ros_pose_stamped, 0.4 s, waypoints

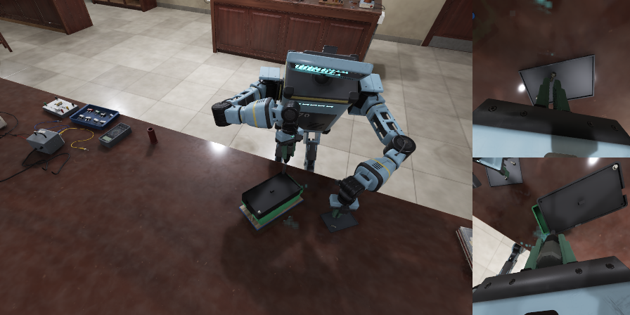R 455 -127 248, 18 11 -98, 54 -84 1, 29. L 593 129 31, 0 0 -100, 1 100 0, 9. Base. Camera 1240 -264 1009, -69 -9 -72, -14 99 1
right_pose: {position: {x: 0.4551, y: -0.1270, z: 0.2478}, orientation: {x: -0.955, y: -0.278, z: -0.102, w: 0.027}}
right_gripper: {position: 0.0290}
left_pose: {position: {x: 0.5928, y: 0.1285, z: 0.0309}, orientation: {x: -0.006, y: -1.000, z: -0.002, w: 0.000}}
left_gripper: {position: 0.0089}
base: {forward: 0.0000, left: 0.0000, turn_left: 0.000}

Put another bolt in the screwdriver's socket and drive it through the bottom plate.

right_pose: {position: {x: 0.4552, y: -0.1270, z: 0.2414}, orientation: {x: -0.955, y: -0.278, z: -0.100, w: 0.027}}
right_gripper: {position: 0.0190}
left_pose: {position: {x: 0.5926, y: 0.1286, z: 0.0210}, orientation: {x: -0.006, y: -1.000, z: -0.002, w: 0.000}}
left_gripper: {position: 0.0094}
